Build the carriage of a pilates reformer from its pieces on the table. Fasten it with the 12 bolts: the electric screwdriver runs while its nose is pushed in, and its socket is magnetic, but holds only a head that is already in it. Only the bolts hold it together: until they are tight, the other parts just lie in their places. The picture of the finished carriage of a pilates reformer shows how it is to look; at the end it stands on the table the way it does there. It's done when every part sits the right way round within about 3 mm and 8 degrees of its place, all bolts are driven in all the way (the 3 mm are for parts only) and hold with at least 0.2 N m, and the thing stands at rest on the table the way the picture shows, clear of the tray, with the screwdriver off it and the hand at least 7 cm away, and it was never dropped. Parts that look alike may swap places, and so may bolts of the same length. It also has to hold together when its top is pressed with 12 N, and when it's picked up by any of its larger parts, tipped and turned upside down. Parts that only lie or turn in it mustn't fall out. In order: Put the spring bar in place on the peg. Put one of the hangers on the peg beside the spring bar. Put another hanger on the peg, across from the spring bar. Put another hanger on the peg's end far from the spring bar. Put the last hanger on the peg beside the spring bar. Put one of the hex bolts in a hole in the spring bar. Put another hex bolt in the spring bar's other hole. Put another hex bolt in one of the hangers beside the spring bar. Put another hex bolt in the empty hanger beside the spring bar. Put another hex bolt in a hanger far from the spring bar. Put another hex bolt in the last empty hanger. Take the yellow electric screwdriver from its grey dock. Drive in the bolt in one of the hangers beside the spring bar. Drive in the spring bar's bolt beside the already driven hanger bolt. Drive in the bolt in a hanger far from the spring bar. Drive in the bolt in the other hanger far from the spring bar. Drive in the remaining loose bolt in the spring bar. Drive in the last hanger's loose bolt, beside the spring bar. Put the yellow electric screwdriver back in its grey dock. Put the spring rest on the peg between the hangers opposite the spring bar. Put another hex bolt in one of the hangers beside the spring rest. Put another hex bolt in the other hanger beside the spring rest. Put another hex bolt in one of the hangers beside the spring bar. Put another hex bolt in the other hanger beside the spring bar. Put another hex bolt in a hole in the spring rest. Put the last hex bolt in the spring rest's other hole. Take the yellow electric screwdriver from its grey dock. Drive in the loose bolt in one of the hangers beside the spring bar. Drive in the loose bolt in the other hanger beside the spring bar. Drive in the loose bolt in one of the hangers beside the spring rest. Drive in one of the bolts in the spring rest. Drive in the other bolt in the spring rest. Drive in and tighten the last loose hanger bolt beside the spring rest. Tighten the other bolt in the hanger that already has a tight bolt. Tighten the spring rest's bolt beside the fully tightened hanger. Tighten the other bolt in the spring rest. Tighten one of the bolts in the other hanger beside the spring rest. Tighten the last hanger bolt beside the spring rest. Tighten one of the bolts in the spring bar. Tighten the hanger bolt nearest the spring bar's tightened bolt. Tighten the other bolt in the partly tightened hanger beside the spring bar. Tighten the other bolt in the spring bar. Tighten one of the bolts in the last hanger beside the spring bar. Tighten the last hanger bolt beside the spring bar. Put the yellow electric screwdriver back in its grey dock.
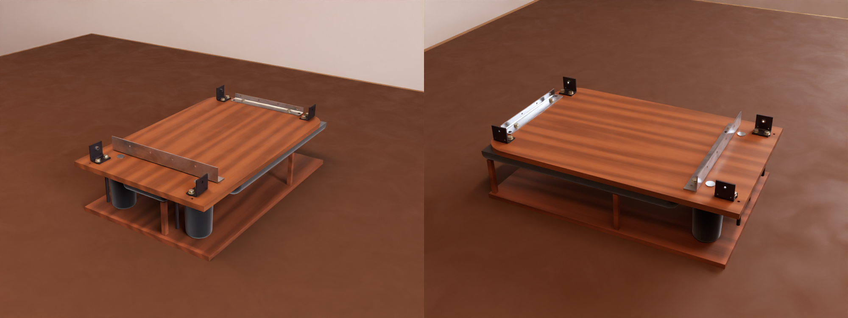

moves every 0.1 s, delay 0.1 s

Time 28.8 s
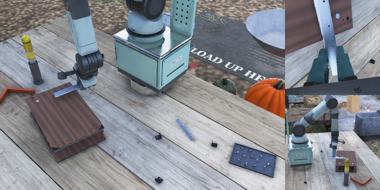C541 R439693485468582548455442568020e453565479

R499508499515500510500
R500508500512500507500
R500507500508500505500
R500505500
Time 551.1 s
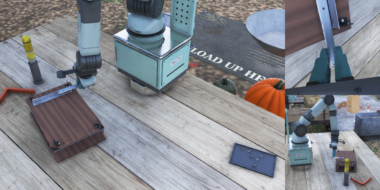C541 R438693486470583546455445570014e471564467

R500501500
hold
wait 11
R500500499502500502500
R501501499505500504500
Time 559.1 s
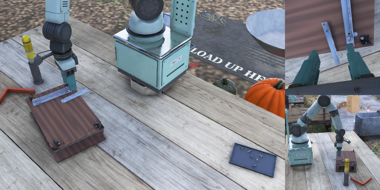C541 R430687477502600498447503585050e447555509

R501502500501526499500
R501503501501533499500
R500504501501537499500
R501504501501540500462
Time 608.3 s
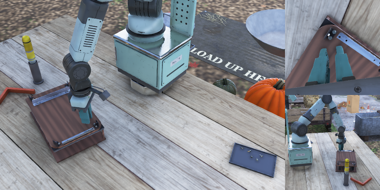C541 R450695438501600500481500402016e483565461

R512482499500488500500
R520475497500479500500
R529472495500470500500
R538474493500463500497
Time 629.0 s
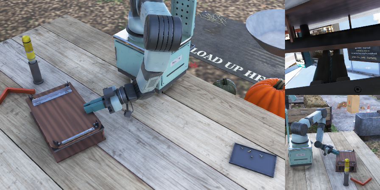C541 R445697455406525478523500403006e515608438

R499495500503500485500
R498495499505500476500
R497497499507501470500
R496497499508500467500
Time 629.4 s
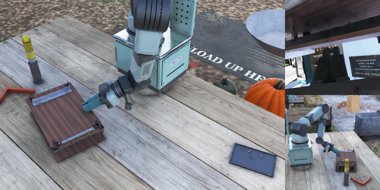C541 R445696454415548480522500403006e508594441

R497497499508500466500
R497496500507501467500
R496496497505504469500
R495495494501509472500
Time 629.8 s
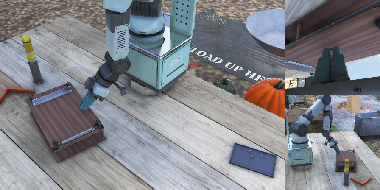C541 R444695454445583488521500402006e488567457

R494495489496517478500
R491495486493525484500
R490495482491530487500
R489495480491533489500
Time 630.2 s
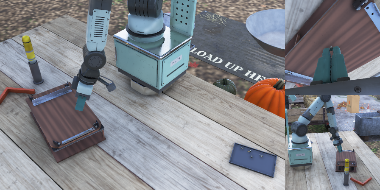C541 R441693450469595494493491401006e482559466

R490495480492533491500
R490496478493533491500
R489497479494533491500
R489499480495534491500
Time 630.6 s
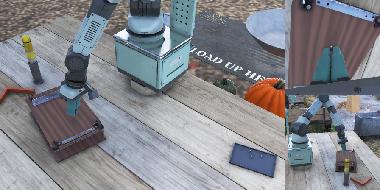C541 R436691441480598495447485417006e494565458

R489499480496534492500
R489499480497534492500
R489500480497535492500
R489501479498535492500
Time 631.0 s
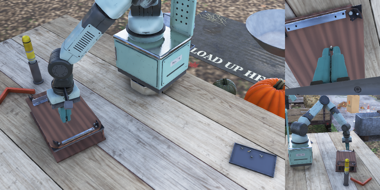C541 R432690433490599498413490452006e497576450

R489502478499533493500
R489503479500528494500
R491503484500520495500
R494501490500513497500
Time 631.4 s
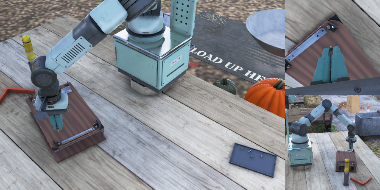C541 R428691425499600500400499493006e494585445

hold
R499500499
hold
hold
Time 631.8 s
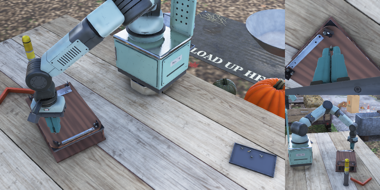C541 R426691423500600500400500501006e492588444

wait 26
R500504498
R500509497
R500514495
R500515494
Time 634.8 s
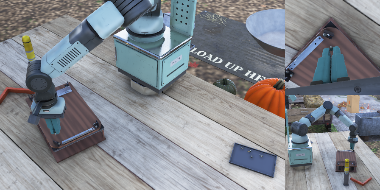C541 R427693422500600500400500501006e491589444

R500513494
R500509496
R500506498
hold
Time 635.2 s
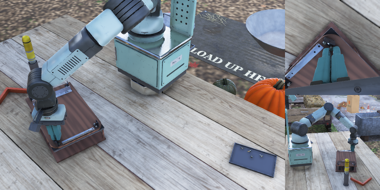C541 R426698420500600500400500501006e490593442

R500501499
R500501499
hold
R499502501
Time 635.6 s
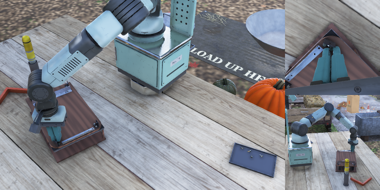C541 R426699420500600500400500501006e490594442

hold
R500501500
hold
hold
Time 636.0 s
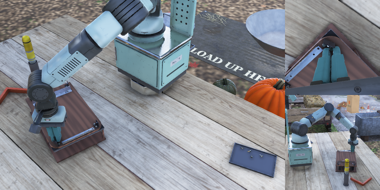C541 R426699420500600500400500501006e490594442

hold
hold
Re481482511
hold
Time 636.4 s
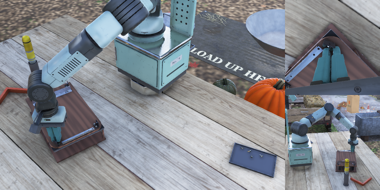C541 R426699420500600500400500501006e490594442

hold
R501501500
hold
hold
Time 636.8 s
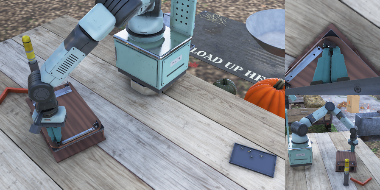C541 R426699420500600500400500501006e485590445

hold
hold
R500501501500503500500
R501500501500506500500
R501500501500508500500
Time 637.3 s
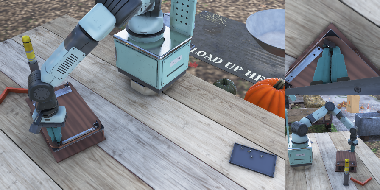C541 R427699420500600500400500504006e485589445

R502500501500509500500
R502500501500509500500
R502500501500509500500
R502500501500509500500
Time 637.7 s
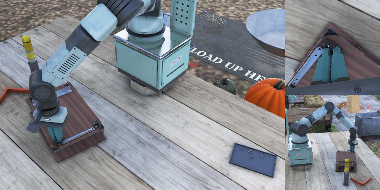C541 R427699420500600500401500516006e486590445

R502500501500508500500
R502500501500507500500
R501500501500506500500
hold
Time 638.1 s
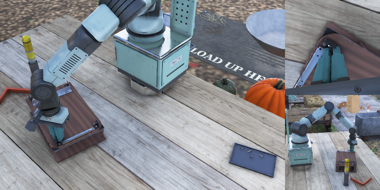C541 R428699421500600500404500527006e488590444

hold
R500501500
hold
R500501500
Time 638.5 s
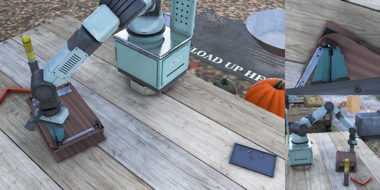C541 R428700421500600500404500529006e488590444

hold
hold
hold
Re487490507
hold
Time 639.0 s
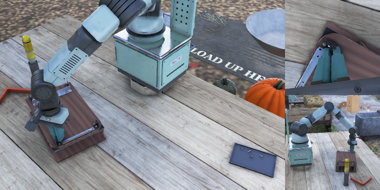C541 R428700421500600500404500529006e488590444

hold
hold
hold
R500501500
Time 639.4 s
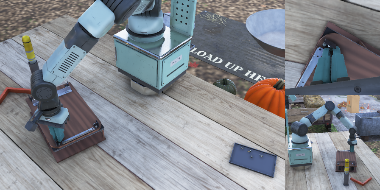C541 R428700421500600500404500529006e485587446

hold
R500501499
R500501499
hold
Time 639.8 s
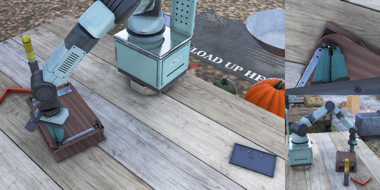C541 R428700421500600500404500529006e485588446

R500501500
hold
R501501500
hold
R500501500
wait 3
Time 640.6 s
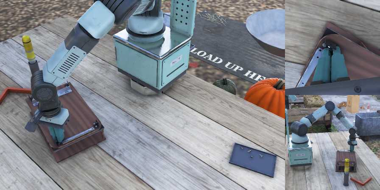C541 R428700421500600500404500529006e485588446

hold
hold
hold
Re491495505
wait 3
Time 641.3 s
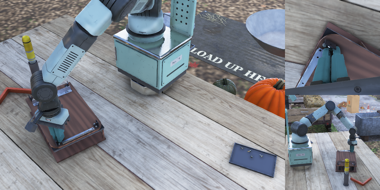C541 R428700421500600500404500529006e482586447

R500501500500500500514
R500501500500500500510
hold
R500500500
